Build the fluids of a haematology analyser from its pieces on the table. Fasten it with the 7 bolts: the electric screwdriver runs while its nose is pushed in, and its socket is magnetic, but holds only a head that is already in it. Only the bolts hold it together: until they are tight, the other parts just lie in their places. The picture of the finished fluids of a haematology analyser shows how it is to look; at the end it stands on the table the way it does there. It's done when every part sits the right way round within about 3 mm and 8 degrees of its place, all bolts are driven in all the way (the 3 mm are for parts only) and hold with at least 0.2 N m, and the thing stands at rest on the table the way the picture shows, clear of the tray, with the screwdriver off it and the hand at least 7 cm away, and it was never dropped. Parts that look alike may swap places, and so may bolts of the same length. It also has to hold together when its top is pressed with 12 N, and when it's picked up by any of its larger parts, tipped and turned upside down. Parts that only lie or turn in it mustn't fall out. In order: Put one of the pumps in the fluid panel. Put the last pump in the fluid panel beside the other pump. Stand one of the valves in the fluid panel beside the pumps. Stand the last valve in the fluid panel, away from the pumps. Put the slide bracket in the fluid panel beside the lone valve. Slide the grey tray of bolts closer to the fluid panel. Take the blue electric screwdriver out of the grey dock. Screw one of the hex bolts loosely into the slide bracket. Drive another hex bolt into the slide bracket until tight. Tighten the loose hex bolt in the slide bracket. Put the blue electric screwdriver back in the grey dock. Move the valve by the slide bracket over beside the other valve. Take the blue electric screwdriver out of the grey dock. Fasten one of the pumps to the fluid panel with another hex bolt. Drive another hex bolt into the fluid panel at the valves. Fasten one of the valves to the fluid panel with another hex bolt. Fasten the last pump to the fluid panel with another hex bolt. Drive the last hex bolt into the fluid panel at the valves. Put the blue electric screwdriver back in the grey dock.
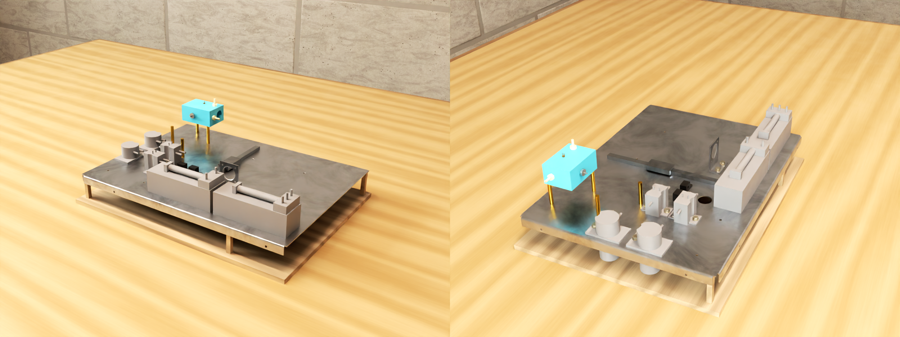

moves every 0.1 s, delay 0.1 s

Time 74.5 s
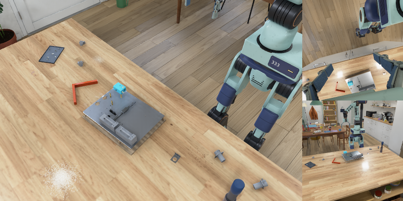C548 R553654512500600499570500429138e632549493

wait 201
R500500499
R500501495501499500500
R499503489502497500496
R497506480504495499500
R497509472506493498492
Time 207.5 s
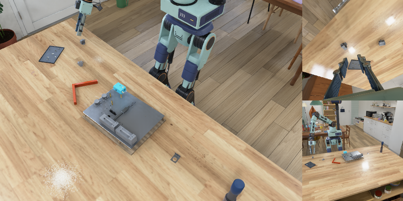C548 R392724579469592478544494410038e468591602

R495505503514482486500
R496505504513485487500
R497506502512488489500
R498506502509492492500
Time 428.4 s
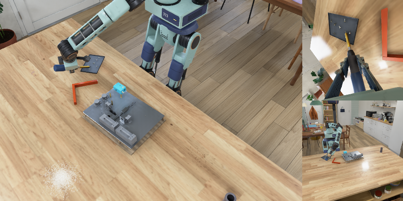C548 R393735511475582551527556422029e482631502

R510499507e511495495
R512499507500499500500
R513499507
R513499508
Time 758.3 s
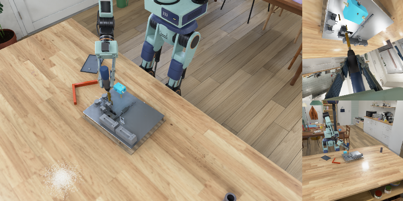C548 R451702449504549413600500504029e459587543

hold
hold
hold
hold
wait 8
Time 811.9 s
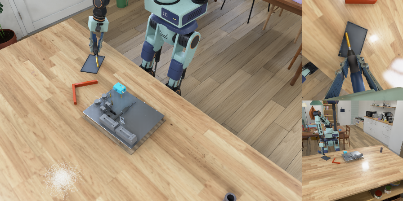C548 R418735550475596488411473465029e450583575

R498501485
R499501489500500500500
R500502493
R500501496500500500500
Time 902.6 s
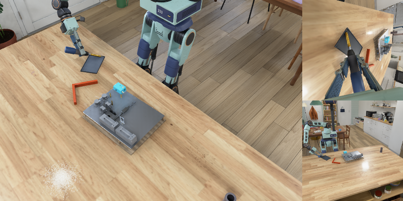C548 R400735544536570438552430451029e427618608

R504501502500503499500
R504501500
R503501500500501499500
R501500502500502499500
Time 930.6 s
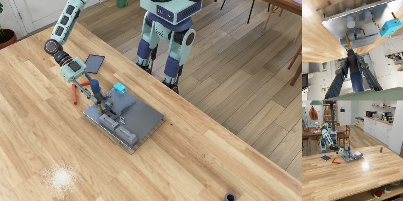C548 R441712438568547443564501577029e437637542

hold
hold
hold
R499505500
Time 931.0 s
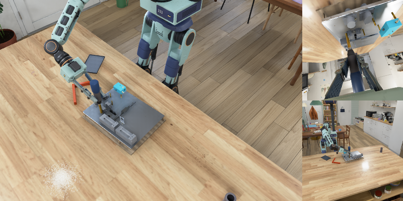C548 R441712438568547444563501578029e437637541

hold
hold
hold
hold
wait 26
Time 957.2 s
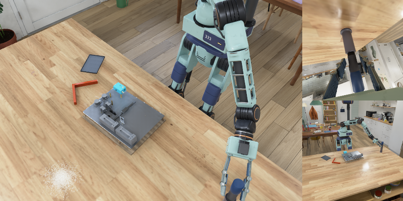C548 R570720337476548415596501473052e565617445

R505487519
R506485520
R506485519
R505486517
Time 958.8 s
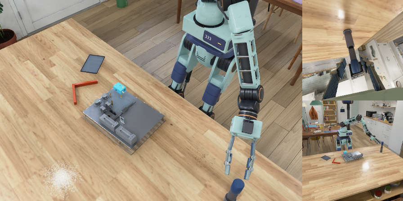C548 R574710351476548415596501473052e566602450

hold
hold
hold
hold
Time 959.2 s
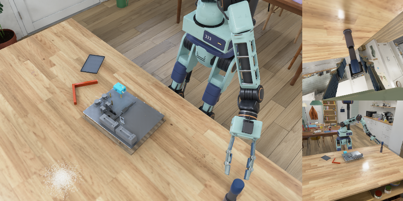C548 R574710351476548415596501473052e566602450

done
